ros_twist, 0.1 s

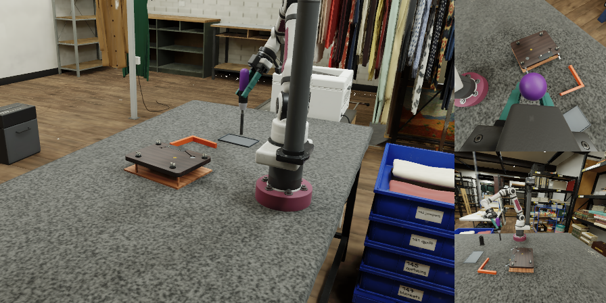R 235 -215 254, 34 49 -80, 77 -64 -7, 32. Camera -286 1144 587, 36 -86 -36, -92 -40 4

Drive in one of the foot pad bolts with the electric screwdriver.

twist: {linear: {x: 0.088, y: 0.226, z: -0.026}, angular: {x: -0.12, y: -0.10, z: 0.48}}
gripper: {position: 0.000}
